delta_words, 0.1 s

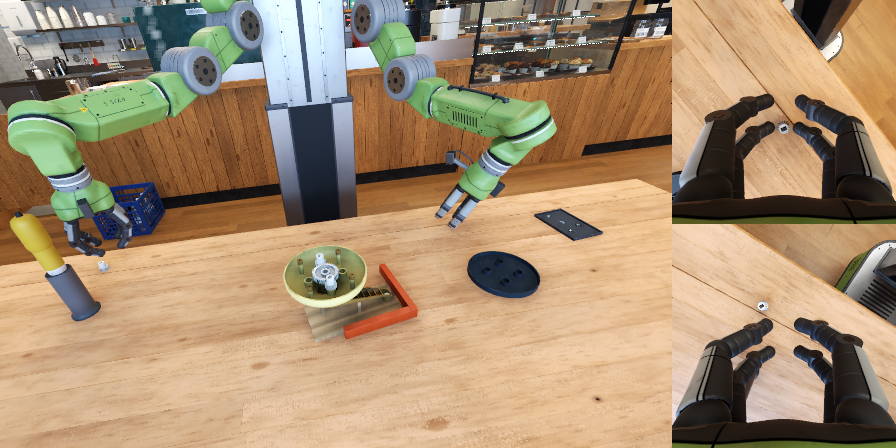R -515 357 551, -12 98 15, 78 0 62, 23, tips 19 -19 147, 18 19 147, -18 19 146, -18 -19 147. L 245 406 658, -40 88 25, 53 -1 85, 22, tips 18 19 147, 18 -19 146, -18 -19 146, -18 19 147. Base. Camera 437, -4 53 85, 100 7 0

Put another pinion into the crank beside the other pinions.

R left 44 down 8 away 11 tipaway 3 ccw 14 tipleft 4 open 1t500501500i500499500m500499500r500501500 L right 0 tipaway 0 close 1t500500500i500500500m500500500r500499500 B500500500
